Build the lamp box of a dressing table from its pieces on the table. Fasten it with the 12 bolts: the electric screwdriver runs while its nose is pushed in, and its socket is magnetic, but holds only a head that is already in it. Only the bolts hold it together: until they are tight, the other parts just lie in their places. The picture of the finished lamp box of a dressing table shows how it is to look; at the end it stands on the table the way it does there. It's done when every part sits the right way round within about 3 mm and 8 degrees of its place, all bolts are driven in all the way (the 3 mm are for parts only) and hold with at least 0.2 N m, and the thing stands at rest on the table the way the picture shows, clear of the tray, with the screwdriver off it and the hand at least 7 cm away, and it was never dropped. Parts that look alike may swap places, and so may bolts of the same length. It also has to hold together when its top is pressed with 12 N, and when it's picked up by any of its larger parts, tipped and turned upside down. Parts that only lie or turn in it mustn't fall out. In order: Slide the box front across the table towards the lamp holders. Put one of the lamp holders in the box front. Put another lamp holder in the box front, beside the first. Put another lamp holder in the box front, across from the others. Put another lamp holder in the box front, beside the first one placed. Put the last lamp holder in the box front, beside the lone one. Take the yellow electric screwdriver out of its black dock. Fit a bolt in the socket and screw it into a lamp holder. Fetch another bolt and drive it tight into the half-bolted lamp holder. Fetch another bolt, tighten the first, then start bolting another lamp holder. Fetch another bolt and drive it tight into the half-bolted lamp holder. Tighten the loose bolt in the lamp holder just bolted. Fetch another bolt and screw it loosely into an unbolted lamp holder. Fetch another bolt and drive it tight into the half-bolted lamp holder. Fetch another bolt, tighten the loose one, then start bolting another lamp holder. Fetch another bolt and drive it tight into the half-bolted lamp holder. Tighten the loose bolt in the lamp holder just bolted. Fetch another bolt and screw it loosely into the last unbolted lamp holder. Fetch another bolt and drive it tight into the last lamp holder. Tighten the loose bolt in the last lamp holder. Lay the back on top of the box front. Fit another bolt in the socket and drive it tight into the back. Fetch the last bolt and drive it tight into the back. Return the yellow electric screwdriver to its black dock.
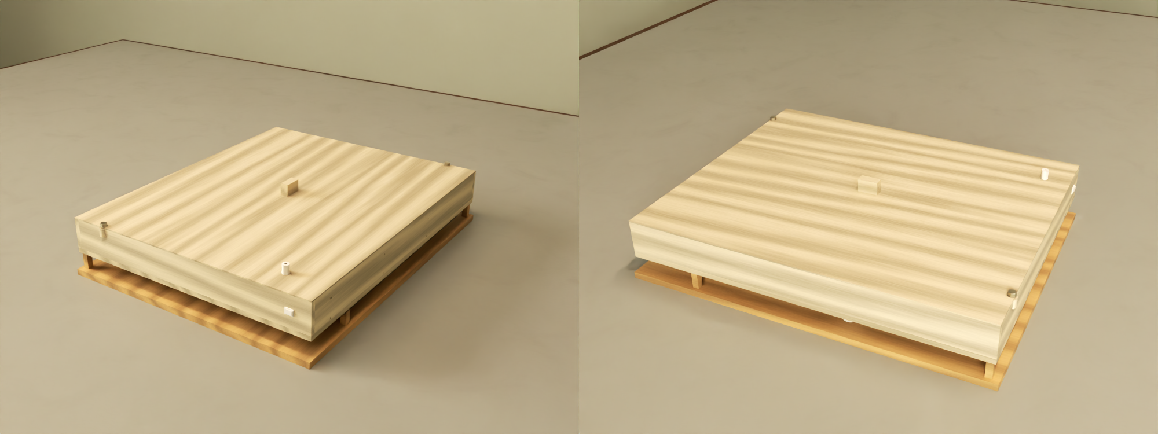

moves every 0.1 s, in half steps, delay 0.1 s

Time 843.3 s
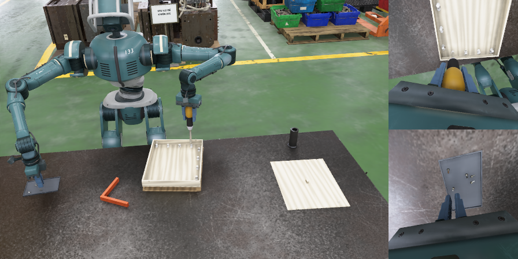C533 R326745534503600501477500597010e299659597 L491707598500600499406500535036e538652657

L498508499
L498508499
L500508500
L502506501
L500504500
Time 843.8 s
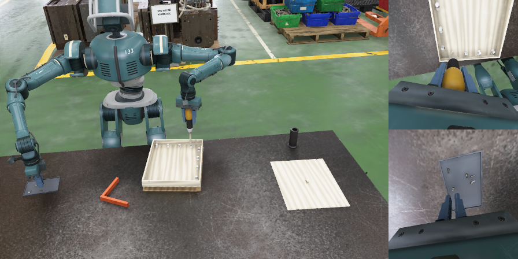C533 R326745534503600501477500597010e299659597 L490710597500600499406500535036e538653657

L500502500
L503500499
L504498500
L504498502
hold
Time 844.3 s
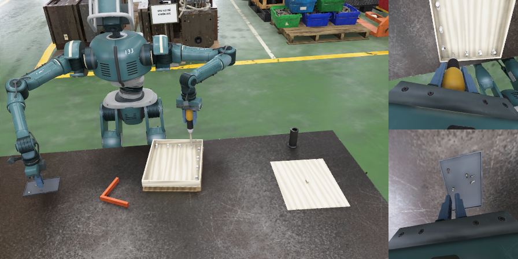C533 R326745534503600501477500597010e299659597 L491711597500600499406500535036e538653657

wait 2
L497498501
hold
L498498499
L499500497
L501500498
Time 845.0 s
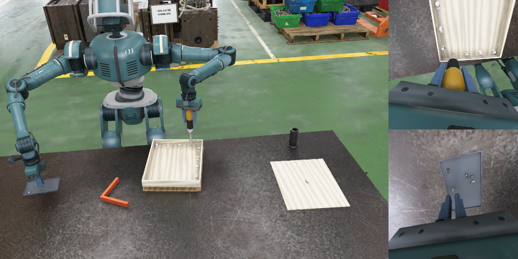C533 R326745534503600501477500597010e299659597 L491711598500600499406500535036e538653657

hold
L504498502
L503498504
L498498504
L496498503
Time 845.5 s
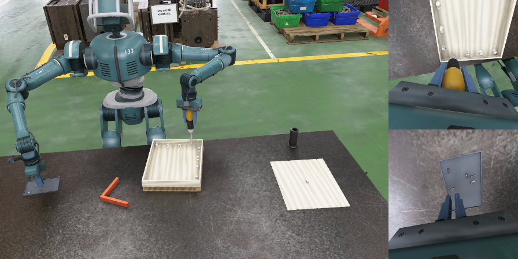C533 R326745534503600501477500597010e299659597 L491711598500600499406500535036e538653657

L497498501
L498498499
L498500499
L499500497
L501500498
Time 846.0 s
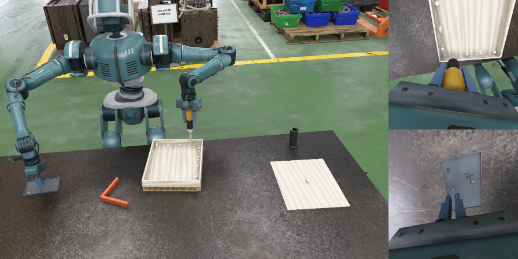C533 R326745534503600501477500597010e299659597 L491711598500600499406500535036e538653657

hold
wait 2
L502502501
L501504503
L499506502
L500506500
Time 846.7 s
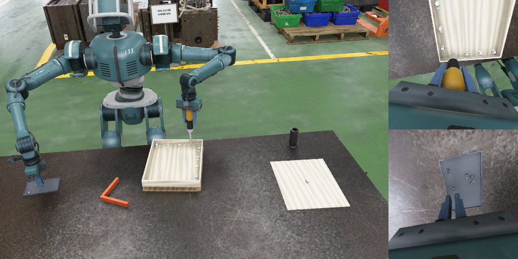C533 R325745534503600501477500597010e299659597 L491711598500600499406500535036e538653657

L500498500
hold
hold
hold
hold
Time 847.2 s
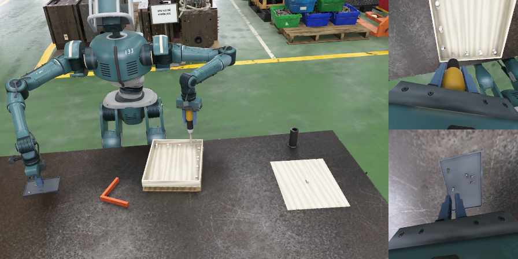C533 R326745534503600501477499597010e299659597 L491711598500600499406500535036e538653657

hold
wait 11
L500500500
hold
L500502500
hold
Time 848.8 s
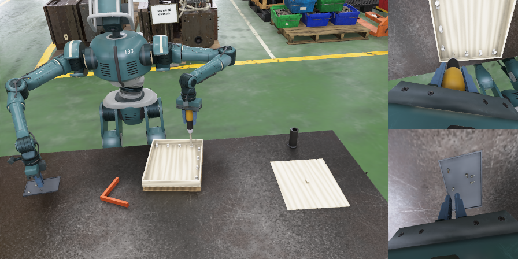C533 R326745534503600501477500597010e299659597 L491711598500600499406500535036e538653657

L499500497
hold
hold
hold
hold
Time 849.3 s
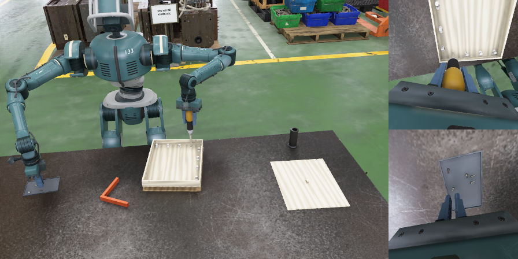C533 R326745534503600501477500597010e299659597 L491712597500600499406500535036e538653657

hold
hold
hold
hold
hold
hold
hold
hold
hold
hold
L500500500
L501500503
L501502503
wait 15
L500500500
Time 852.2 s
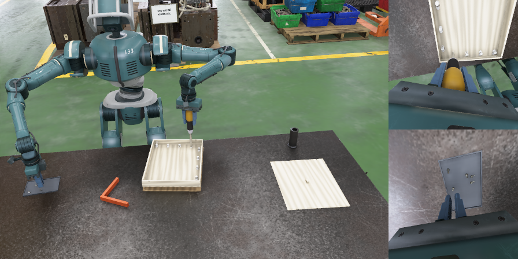C533 R326745534503600501477500597010e299659597 L491712598500600499406500535036e538653657

hold
L499498502
hold
hold
L497498501
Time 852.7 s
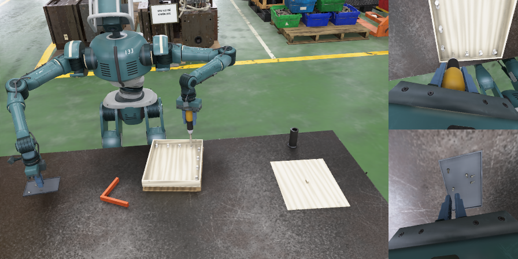C533 R326745534503600501477500597010e299659597 L491712598500600499406500535036e538653657

L498498499
hold
L501498498
hold
L503498499
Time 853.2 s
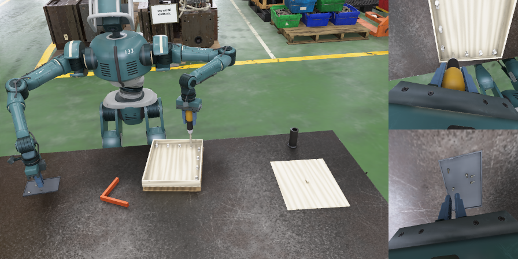C533 R326745534503600501477500597010e299659597 L491712598500600499406500535036e538653657

L504498502
L501500503
hold
L497500501
hold
